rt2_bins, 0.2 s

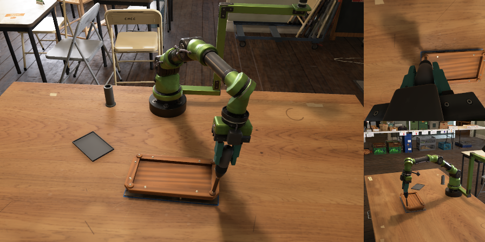R 541 213 216, 13 -9 -99, 11 -99 10, 35. Camera 1166 121 830, -79 -4 -61, -6 100 1

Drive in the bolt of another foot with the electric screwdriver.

0 128 127 127 128 128 128 188
